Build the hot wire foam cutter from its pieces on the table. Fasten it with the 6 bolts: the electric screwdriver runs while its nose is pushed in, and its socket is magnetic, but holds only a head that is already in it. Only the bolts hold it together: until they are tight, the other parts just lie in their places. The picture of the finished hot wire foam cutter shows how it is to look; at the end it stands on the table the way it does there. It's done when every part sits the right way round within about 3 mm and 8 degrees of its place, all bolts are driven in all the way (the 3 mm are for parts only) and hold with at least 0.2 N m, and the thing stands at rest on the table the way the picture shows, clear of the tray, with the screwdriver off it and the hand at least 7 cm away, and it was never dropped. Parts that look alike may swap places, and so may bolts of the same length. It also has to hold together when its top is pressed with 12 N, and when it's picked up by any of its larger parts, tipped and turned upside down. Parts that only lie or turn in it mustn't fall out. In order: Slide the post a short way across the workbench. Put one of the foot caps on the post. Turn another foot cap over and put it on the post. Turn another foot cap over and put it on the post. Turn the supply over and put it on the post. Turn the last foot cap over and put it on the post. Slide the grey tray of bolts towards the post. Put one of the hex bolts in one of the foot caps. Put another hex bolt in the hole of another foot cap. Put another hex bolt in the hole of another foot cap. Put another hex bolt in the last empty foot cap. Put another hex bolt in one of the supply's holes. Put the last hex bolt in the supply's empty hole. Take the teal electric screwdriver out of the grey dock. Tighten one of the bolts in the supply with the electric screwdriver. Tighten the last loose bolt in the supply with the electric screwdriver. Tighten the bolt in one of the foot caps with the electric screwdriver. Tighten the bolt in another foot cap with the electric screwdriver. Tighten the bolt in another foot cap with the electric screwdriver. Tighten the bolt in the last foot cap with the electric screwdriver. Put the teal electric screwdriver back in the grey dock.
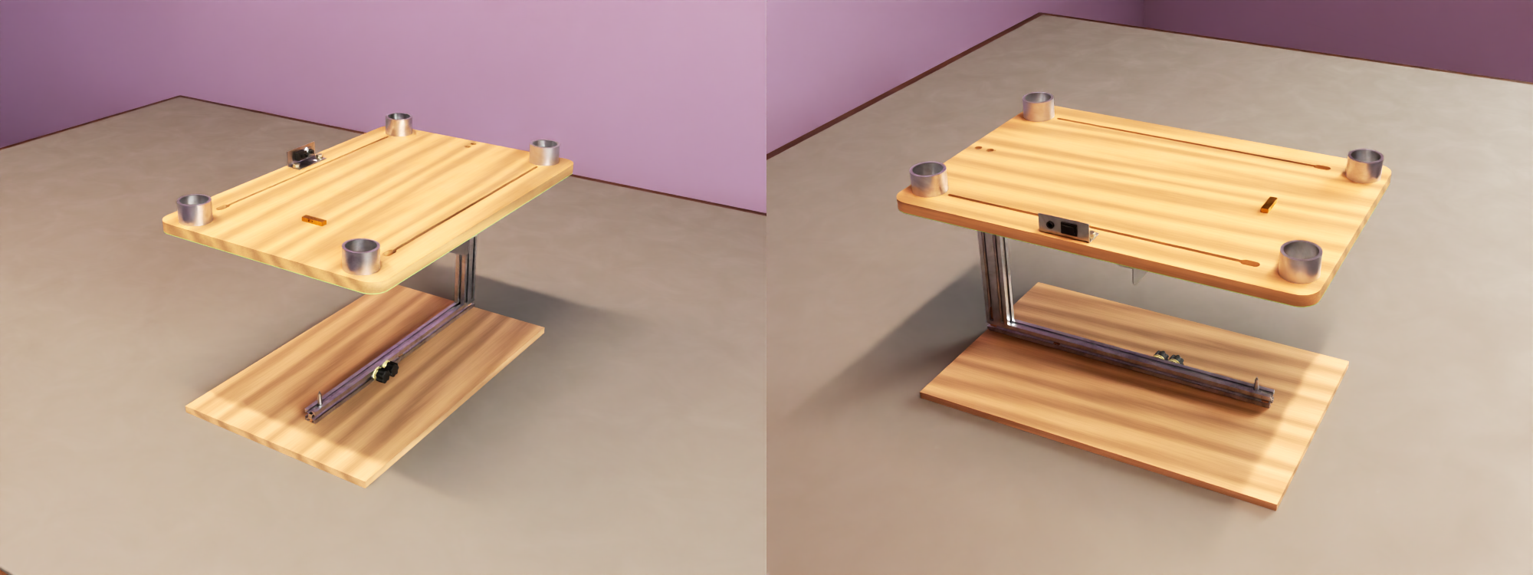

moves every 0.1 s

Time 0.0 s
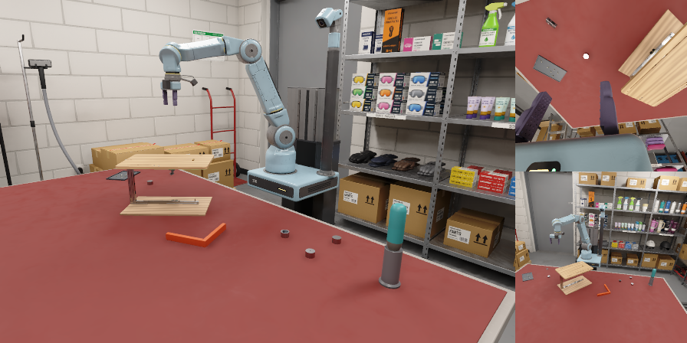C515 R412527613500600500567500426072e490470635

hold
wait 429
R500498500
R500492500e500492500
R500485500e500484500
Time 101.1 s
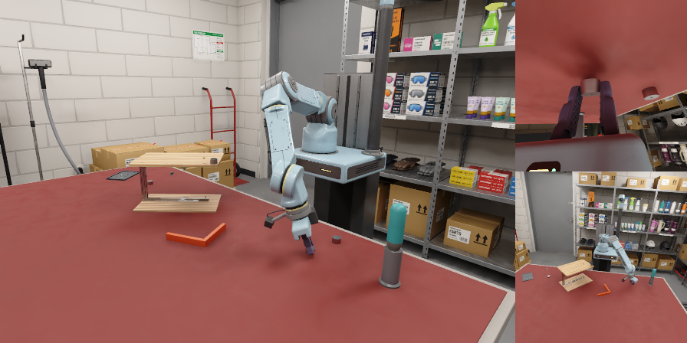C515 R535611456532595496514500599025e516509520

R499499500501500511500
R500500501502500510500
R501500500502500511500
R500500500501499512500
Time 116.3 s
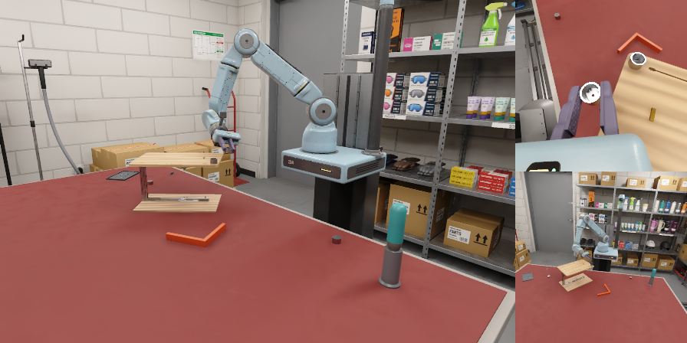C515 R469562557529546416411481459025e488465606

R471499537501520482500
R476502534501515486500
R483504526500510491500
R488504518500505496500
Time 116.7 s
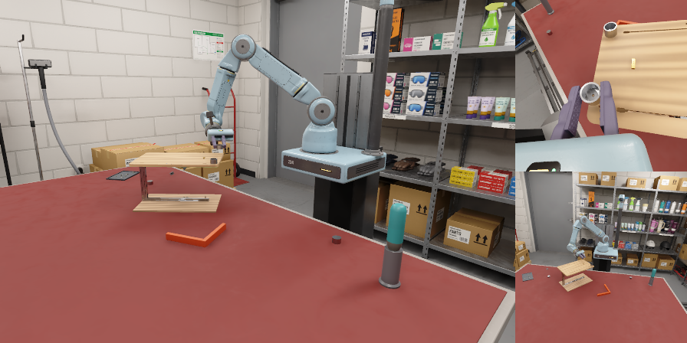C515 R459563571519542411402499478025e486468615

R493503510500502498500
hold
hold
hold
R500500500
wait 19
R500502500
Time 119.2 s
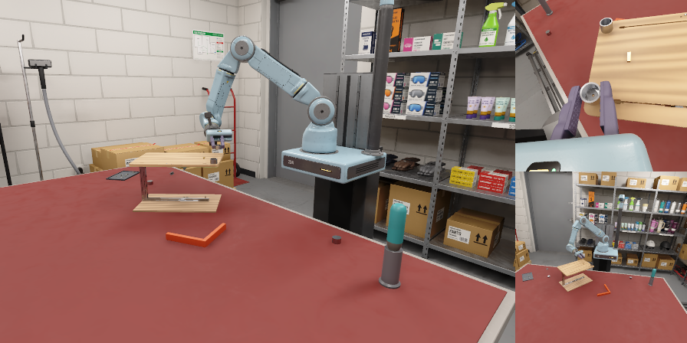C515 R458564573519541411402500479025e485470616

R501506499
R501509499
R501510499
R500509499
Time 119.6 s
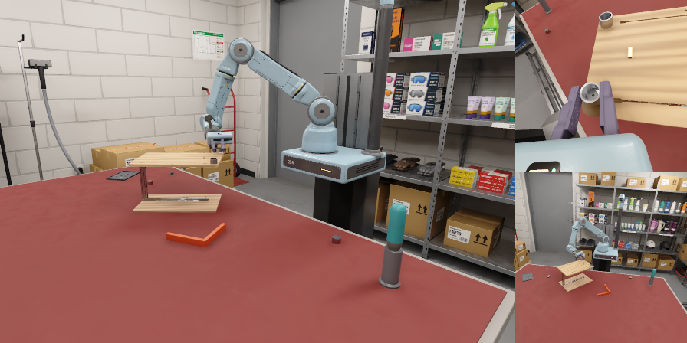C515 R459567572519541411402500479025e483472616

hold
hold
hold
hold
hold
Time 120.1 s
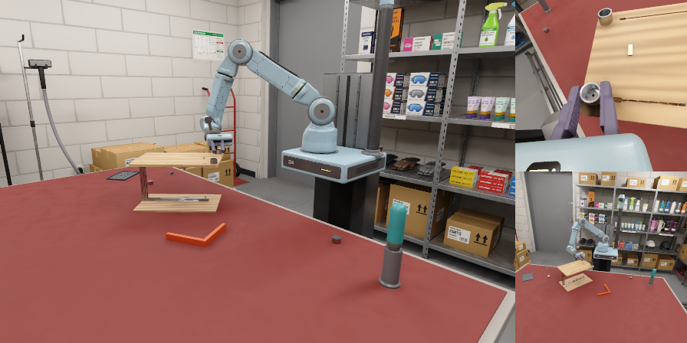C515 R459568572519541411402500479025e483473616

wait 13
R500501500
R500502500
R500502500
hold
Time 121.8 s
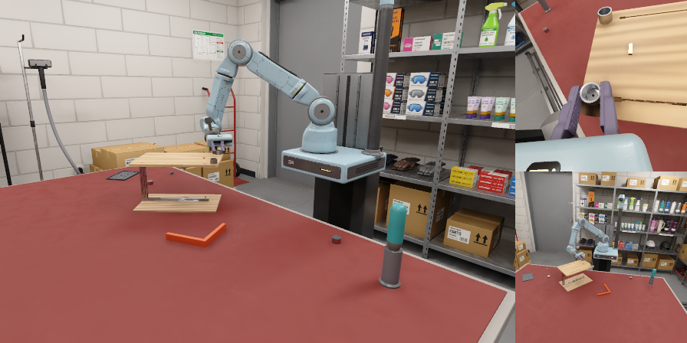C515 R459569572519541411402500479025e482473616

hold
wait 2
R500501500500500500514
R500501500500500500507
R500500500
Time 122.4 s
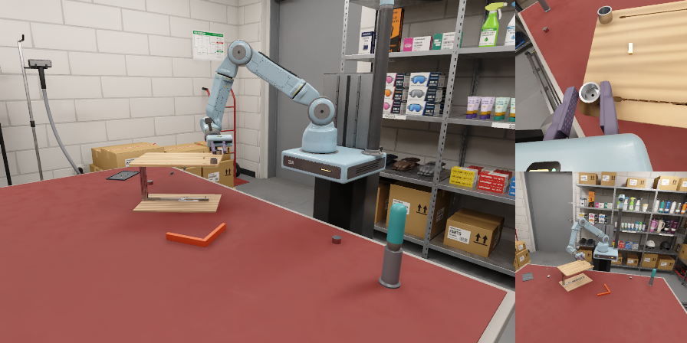C515 R459569572519541411402500479032e482473616

hold
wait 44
R500497500500500500504
R499492499
R499485498500500500506
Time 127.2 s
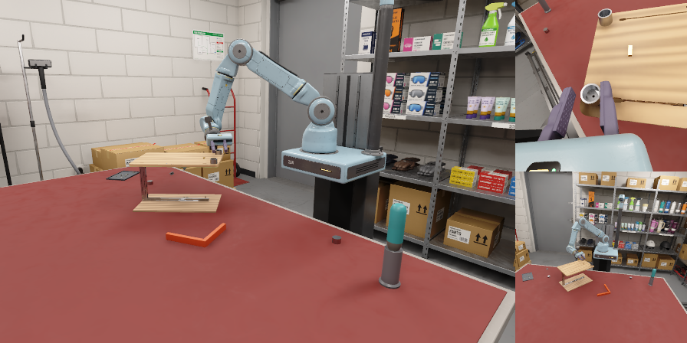C515 R458568572519541411402500479036e483472616

R500479497
R505479494501498499500
R512483489503495497500
R521490482506491495500
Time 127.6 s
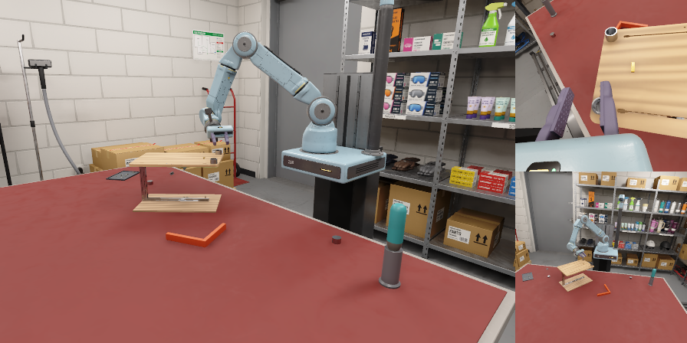C515 R461559569523543413403503476038e488465613

R530495475510486493500
R536499471513482491505
R539504469517479491500
R539507470520477492500
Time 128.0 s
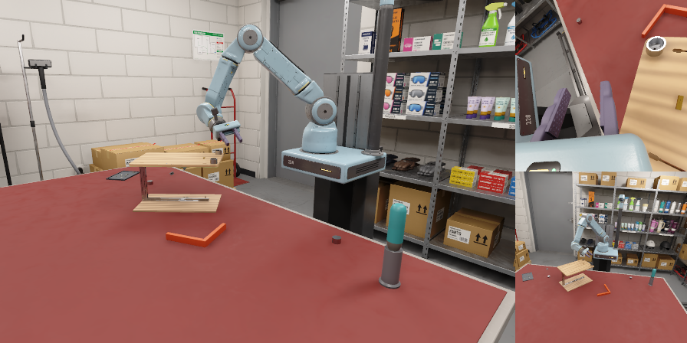C515 R475559557549553431413521455043e492461597

R540509470521477494500
R539510471522478497500
R537511470523478501500
R536512468523478504503
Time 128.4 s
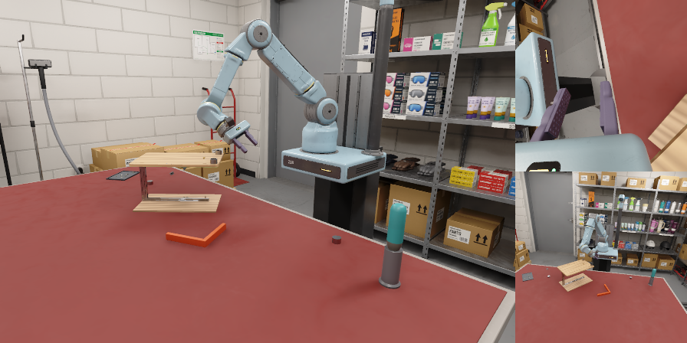C515 R492563544569567472433543439043e499461574

R535512470522478507503
R534511472520479510503
R534511472519480512497
R534512471517481515500
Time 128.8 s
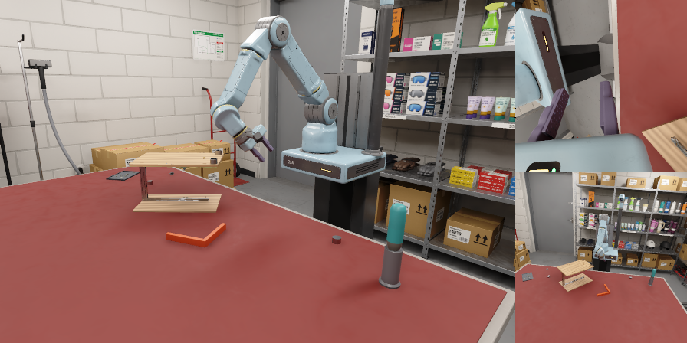C515 R507568531561577516447555436042e513462551

R533514470514481517500
R532514469511481519500
R530515467508482520500
R530515466506482520500
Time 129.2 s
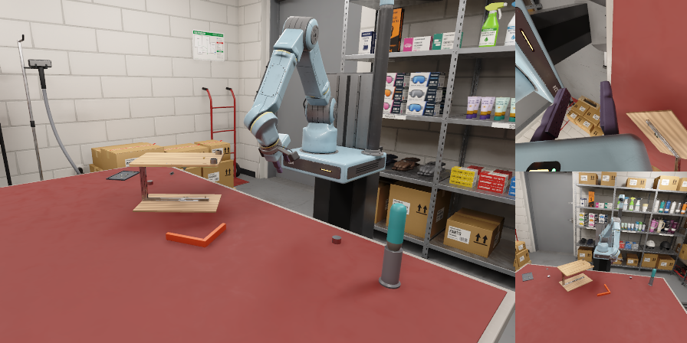C515 R520574517530585544450553432043e535465533

R530516466503482521500
R530516466500483521500
R530516465497484520500
R529517464494484518500
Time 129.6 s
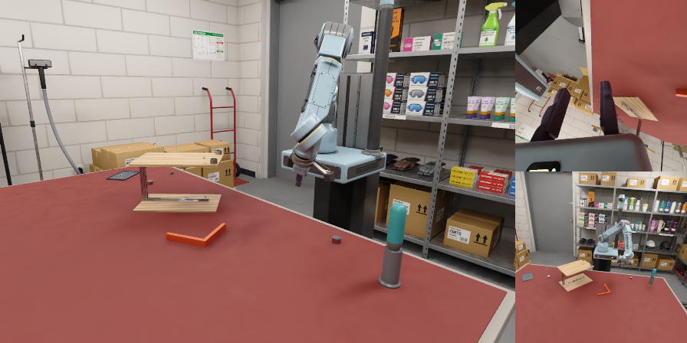C515 R531580504496587549454542422043e561472522

R530518464492484517500
R532519464491484515500
R533519464490485513500
R531519464489486512500
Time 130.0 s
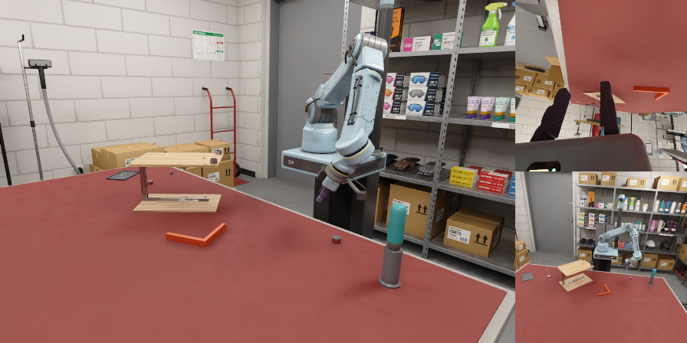C515 R546589486461587532468520407043e584481518

R530521464489487510500e540526497
R527523466490489507500
R523522470492491504500
R519517477494494502500
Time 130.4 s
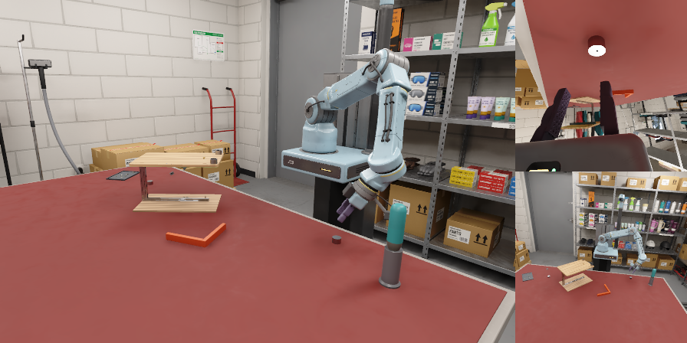C515 R557597472448584514482504402043e599493516

R513512485497497501500
R507508491
hold
R500500500499500500500
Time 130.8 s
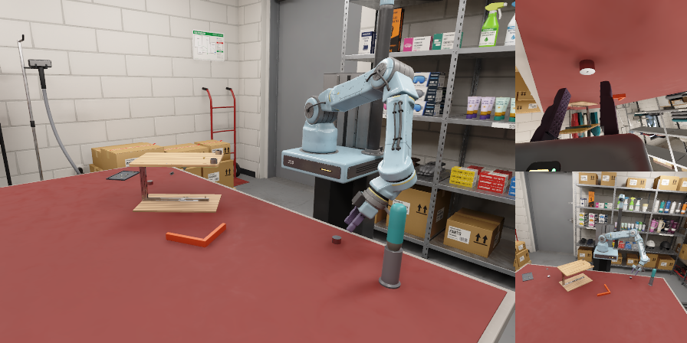C515 R562602466446584508486500401043e601498515

hold
hold
hold
hold
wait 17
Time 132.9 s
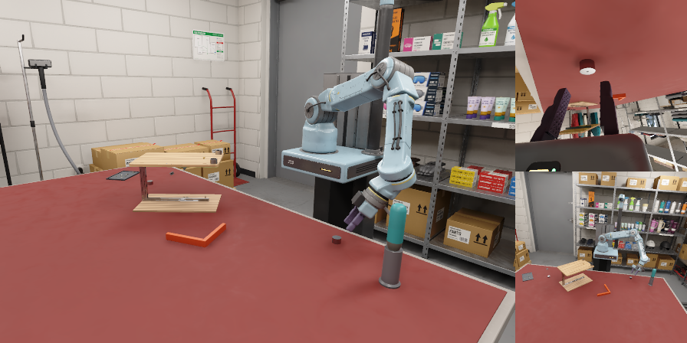C515 R562602466446584507486500401043e601498515

R498502501500500500503
R494505503500500500503
R489510505500500500494
R485515506
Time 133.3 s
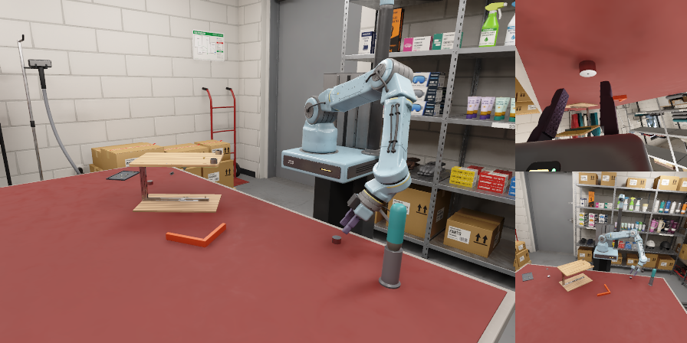C515 R559605468446584507486499401042e601499515

R486517506500500500490
R490517505
R496514503
R499512502
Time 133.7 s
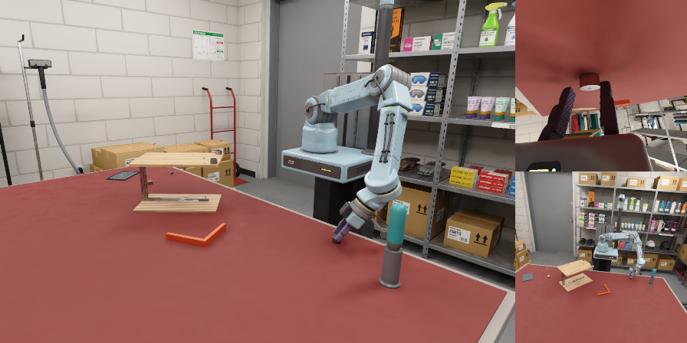C515 R556612470446584508486500401036e599503513

R500507500
hold
hold
R500500500501500500486
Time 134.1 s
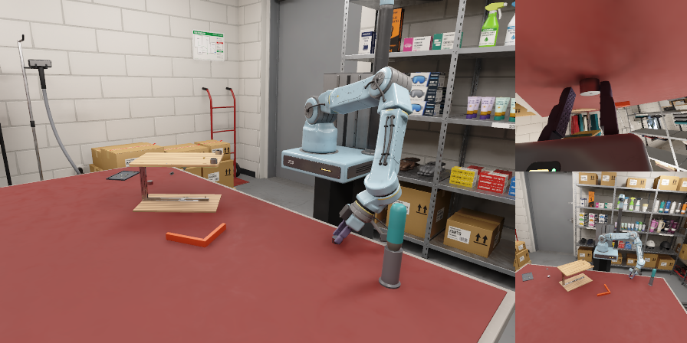C515 R556613470446584507486500401036e599505512

hold
R500501500500500500500
hold
hold
R500500501500500500496
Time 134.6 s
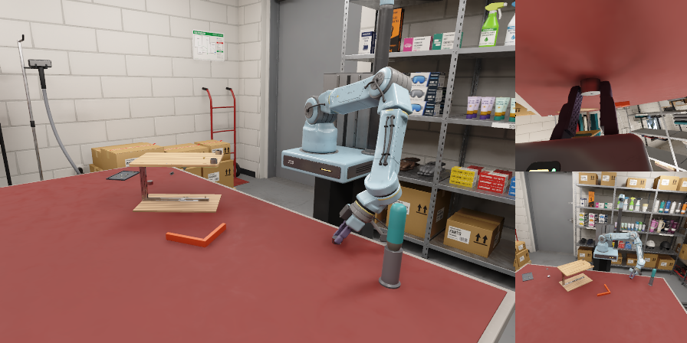C515 R556613470446584508486500401025e599505512

hold
hold
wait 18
R500498500500500499500
R500494500499500497500
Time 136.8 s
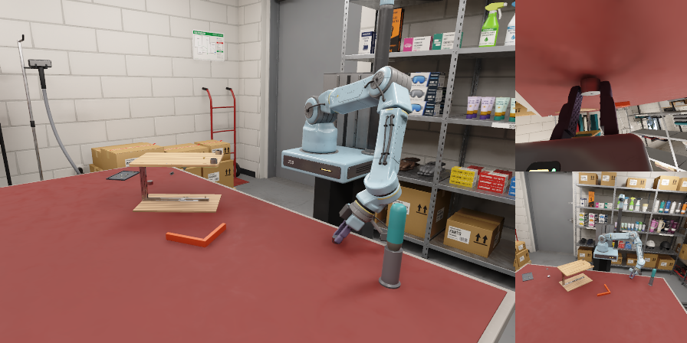C515 R556612470447584508486500401025e599504512

R500493499499500494500
R500495499499500491500
R499499500499500489500
R499499501499500487500
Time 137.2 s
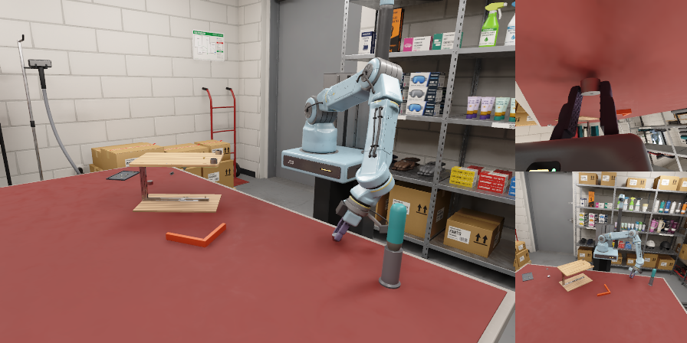C515 R556611470459591506486500401025e592498512

R500499500499500487500
R500499500498500488500
R500500500498500489500
R500500500499500489500
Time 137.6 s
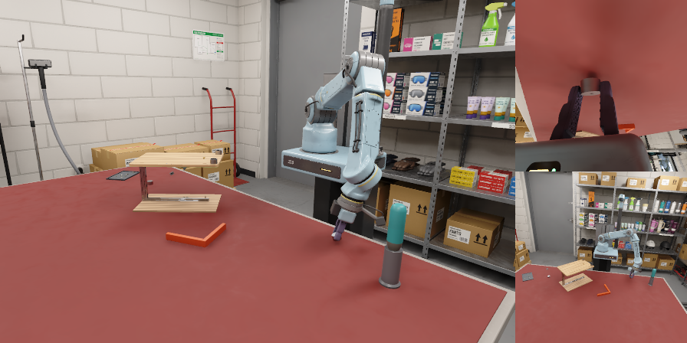C515 R555610470475597503486500401025e578493511

R500500501499500487500
R500500501498500485500
R499500500498500484500
R500501499498500483500
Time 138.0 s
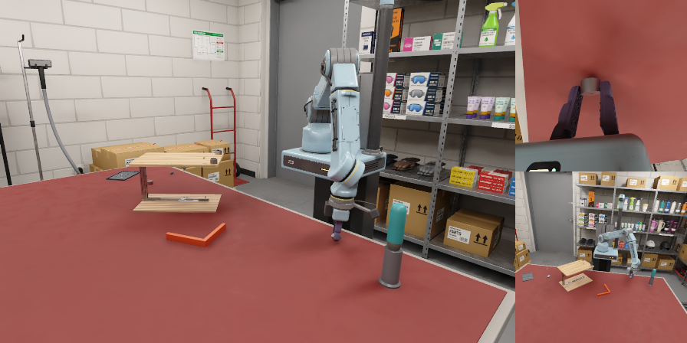C515 R555611470494600501486500401025e561490512

R500500500498500483500
R500500501498500482500
R500500501498500482500
R500501500498500482500
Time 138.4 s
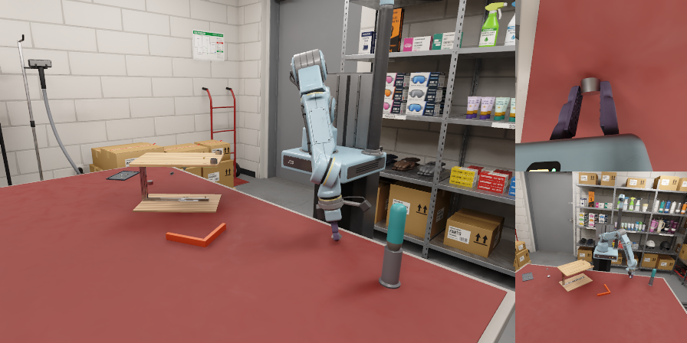C515 R556611470523597497486500401025e538492515

R500501500498500482500
R500501500498499482500
R500500499498500482500
R500500499498500483500e455530517
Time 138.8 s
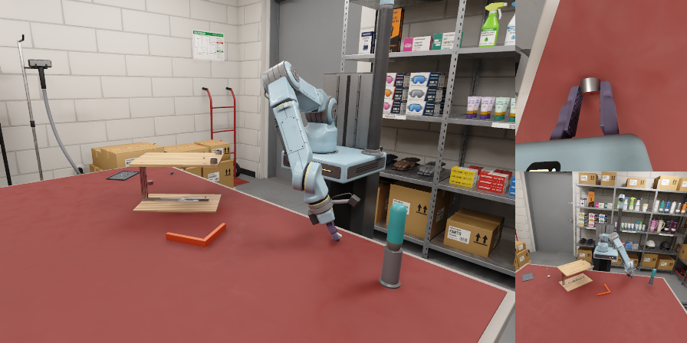C515 R556611470548588494486501401025e517501521

R500500500498500483500
R500501500498500482500
R500500500498500482500
R500501500497500483500
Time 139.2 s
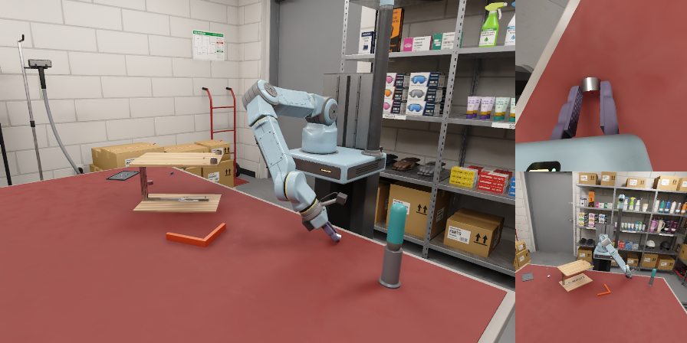C515 R556611470568572491486501401025e501515529

R500501500498500485500
R500501500498500487500
R501501501499500489500
R500503501499500490500
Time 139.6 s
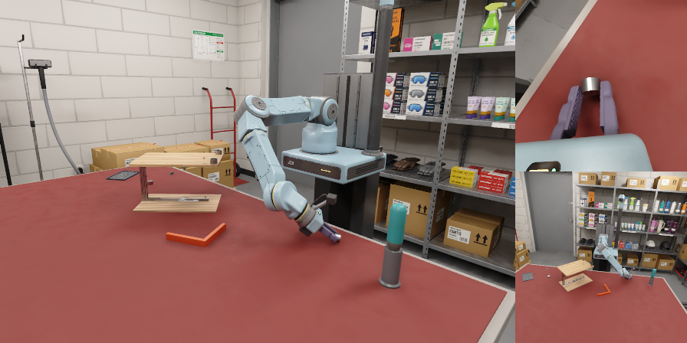C515 R556611470581558489486501401025e494528534

R500505500499500493500
R500505500499500497515
R501505500
R501505500500500501512
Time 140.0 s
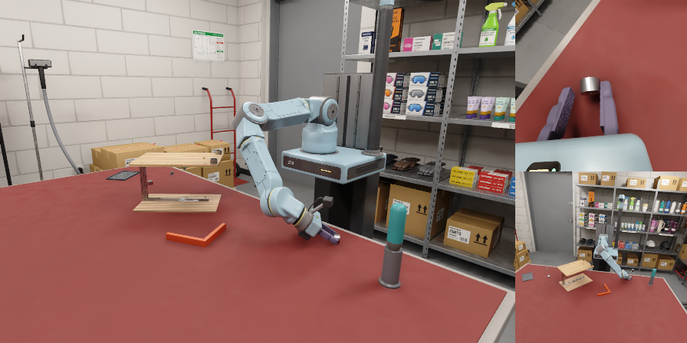C515 R556613470584554489486500401037e492533535

hold
hold
R500499498500500501500
R499499496501500502500
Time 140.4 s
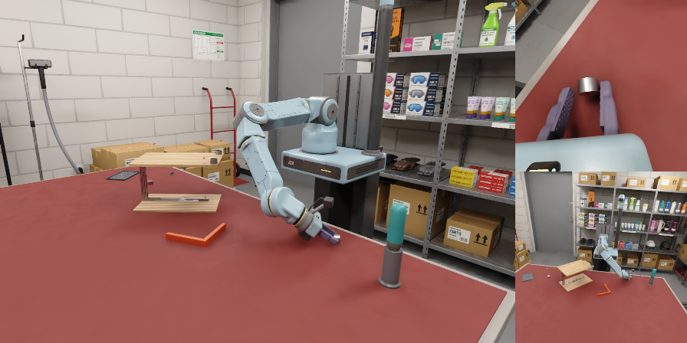C515 R556613469583555489486500401037e493533535

R499499496501500504500
R500500498500500505500
R501500500501500507500
R500499500501500510500
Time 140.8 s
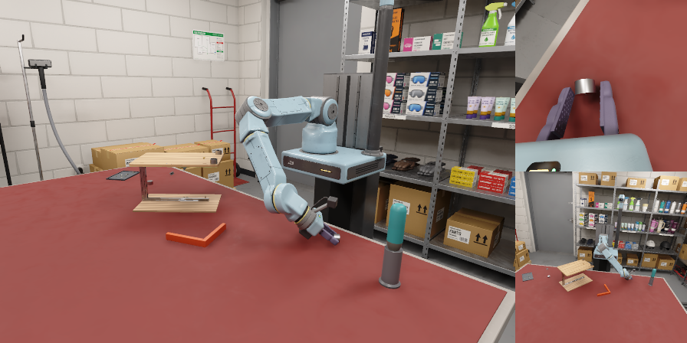C515 R556613469577563490486500401037e495528533

R501499500502500513500
R501500500502500515500
R501500500502500517500
R501500500502500517500
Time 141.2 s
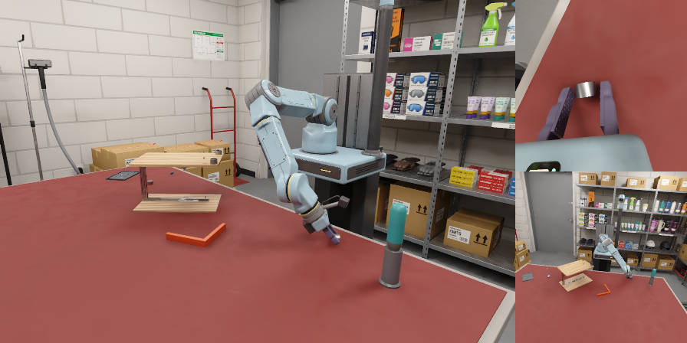C515 R556613469561579492486500401037e504515527

R501500500502500516500
R500501500502500516500
R500500500502500517500
R501500500502500517500
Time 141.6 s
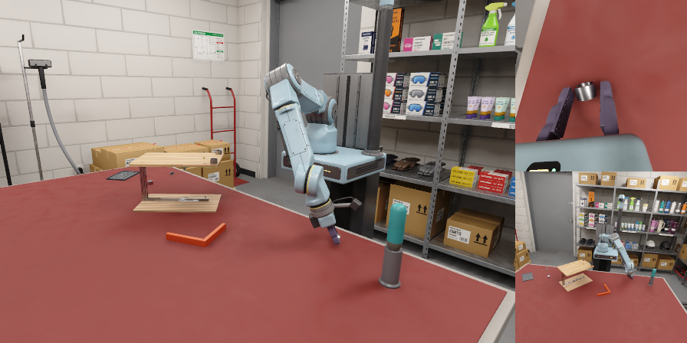C515 R556613469543590494486500401037e518503520

R501500500502500516500
R500500500502500516500
R500501501502500516500
R501501500502500516500
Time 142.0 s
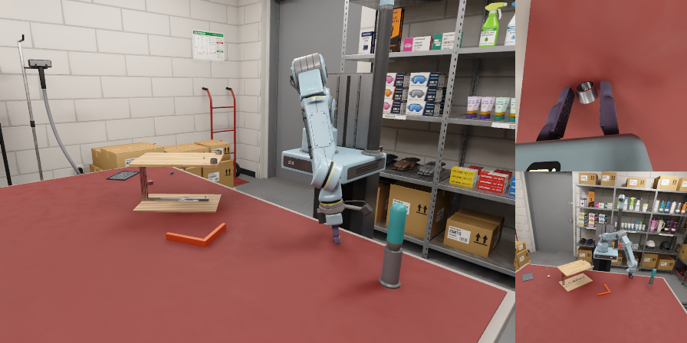C515 R556613469517598497486500401037e538495514

R500500500502500516500
R500500500502500516500
R501501501502500516500
R501501500502500516500
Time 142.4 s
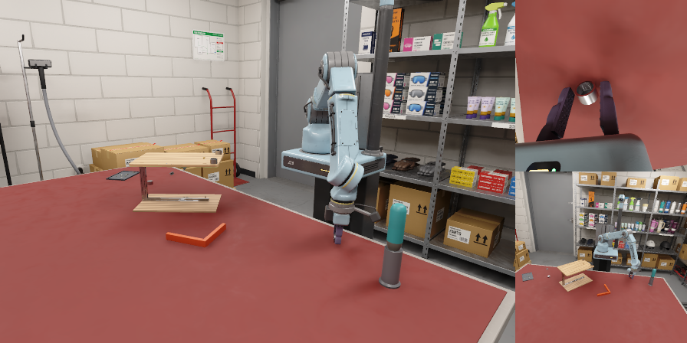C515 R556613469494600501486500401037e559492511

R500501500502500515500
R500501500502501515500e541508498
R499502500503501516500
R500502500502500517500
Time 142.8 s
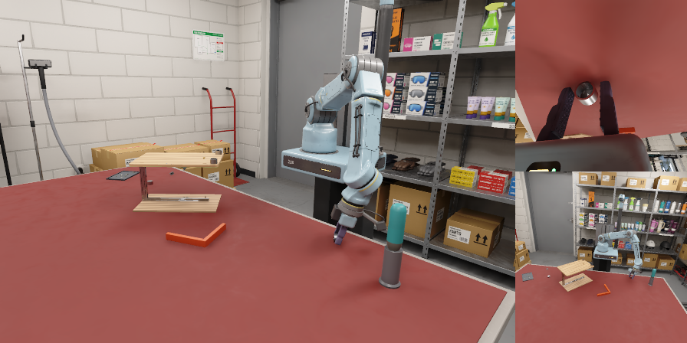C515 R556613469471596504486500401037e577496510

R500501500502499515500
R500500500501500511500
R499500500501500507500
hold
